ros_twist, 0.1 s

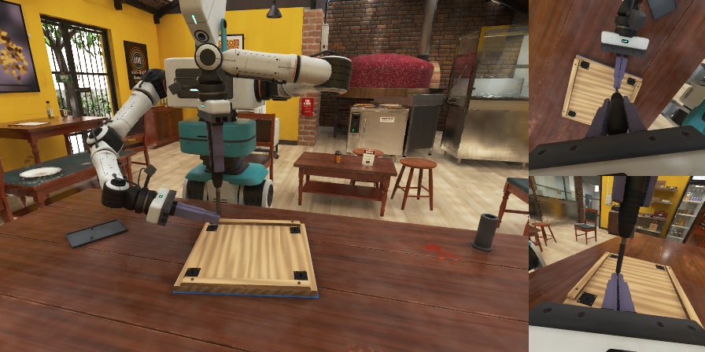R 412 136 80, -36 87 -33, 92 38 0, 2. L 407 148 232, -1 2 -100, -77 -64 0, 30. Base. Camera 1078 443 440, -92 -23 -31, -24 97 1

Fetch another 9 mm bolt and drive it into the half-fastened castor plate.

right_twist: {linear: {x: 0.000, y: 0.000, z: 0.000}, angular: {x: 0.00, y: 0.00, z: 0.00}}
right_gripper: {position: 0.000}
left_twist: {linear: {x: 0.000, y: 0.000, z: 0.000}, angular: {x: -0.04, y: 0.01, z: 0.25}}
left_gripper: {position: 0.000}
cmd_vel: {linear: {x: 0.000, y: 0.000}, angular: {z: 0.00}}
